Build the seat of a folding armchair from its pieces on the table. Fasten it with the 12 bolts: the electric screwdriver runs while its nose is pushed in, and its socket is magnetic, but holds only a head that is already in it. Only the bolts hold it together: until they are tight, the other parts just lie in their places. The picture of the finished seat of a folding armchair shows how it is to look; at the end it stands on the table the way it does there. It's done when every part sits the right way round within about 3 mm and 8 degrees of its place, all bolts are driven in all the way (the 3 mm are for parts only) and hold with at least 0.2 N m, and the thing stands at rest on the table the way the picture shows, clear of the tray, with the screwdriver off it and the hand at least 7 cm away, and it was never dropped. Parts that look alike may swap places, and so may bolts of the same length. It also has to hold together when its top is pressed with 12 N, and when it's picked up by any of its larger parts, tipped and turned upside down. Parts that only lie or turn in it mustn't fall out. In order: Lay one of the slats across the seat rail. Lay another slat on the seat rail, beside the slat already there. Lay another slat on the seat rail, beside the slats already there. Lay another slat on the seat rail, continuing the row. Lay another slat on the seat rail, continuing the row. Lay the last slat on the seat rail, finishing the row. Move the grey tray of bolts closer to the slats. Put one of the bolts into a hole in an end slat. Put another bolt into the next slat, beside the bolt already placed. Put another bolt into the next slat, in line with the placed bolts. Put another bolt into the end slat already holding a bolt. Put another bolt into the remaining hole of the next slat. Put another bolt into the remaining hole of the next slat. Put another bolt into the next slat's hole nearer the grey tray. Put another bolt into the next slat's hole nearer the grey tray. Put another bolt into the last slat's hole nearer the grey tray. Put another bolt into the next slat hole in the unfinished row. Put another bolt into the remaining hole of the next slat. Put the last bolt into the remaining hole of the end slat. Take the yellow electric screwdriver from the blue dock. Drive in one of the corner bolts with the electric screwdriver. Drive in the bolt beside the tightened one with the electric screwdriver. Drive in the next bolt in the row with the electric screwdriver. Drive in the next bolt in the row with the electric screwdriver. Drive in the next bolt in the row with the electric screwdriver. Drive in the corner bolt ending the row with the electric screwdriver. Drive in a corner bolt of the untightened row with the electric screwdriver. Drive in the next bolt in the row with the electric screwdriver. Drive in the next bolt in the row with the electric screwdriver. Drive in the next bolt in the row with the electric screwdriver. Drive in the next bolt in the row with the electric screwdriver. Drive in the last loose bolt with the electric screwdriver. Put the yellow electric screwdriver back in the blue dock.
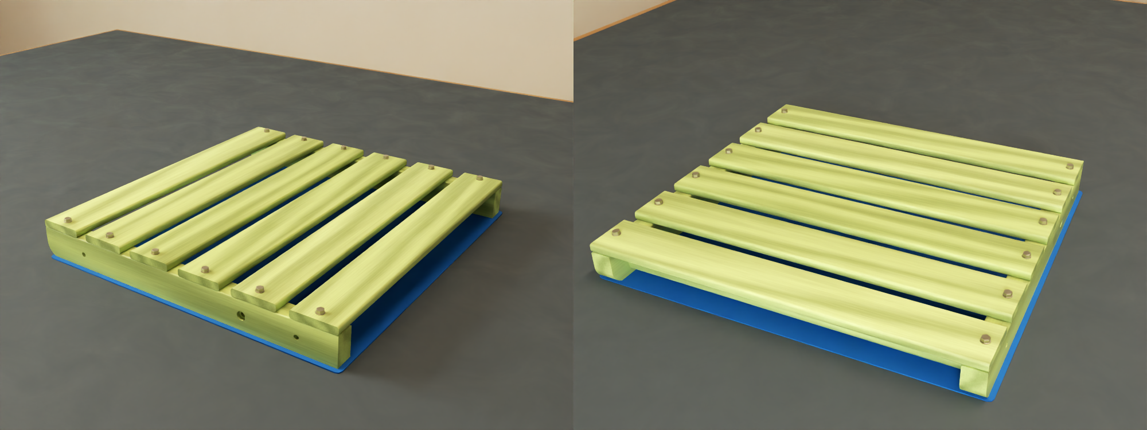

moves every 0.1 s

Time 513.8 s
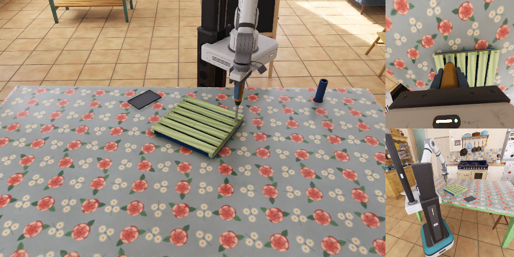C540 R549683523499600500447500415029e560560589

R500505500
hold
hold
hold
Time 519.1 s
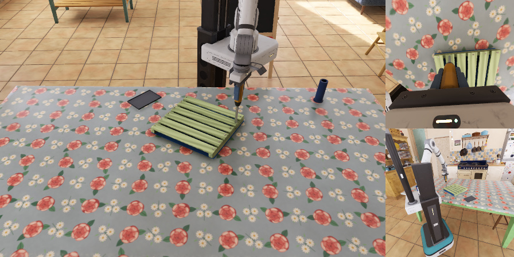C540 R549685523500600500447500415028e560561588

hold
hold
hold
hold
hold
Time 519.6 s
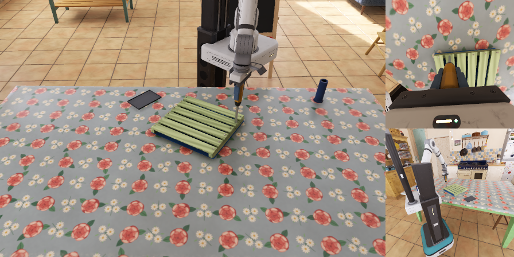C540 R549685523500600500447500415028e560561588

hold
hold
hold
hold
hold
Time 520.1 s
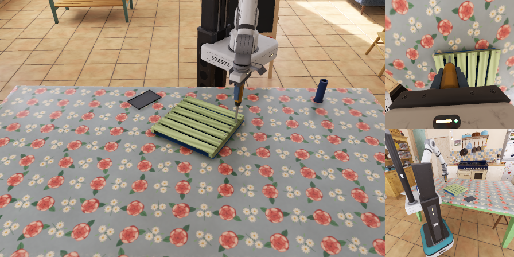C540 R549685523500600500447500415028e560561588

hold
hold
hold
hold
R500501500
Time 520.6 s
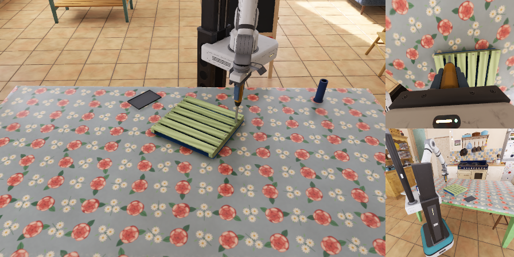C540 R549685523500600500447500415028e560561588

R500495500
R497488496
R493482489
R487482481
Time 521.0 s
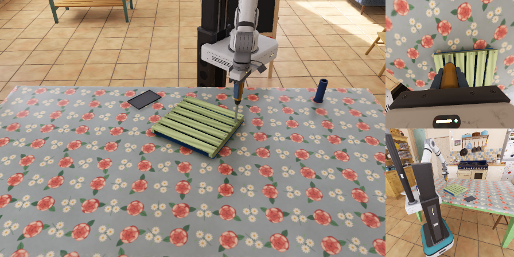C540 R548681521500600500447500415028e560560589

R485492476
R486501478
R490505484
R494504493
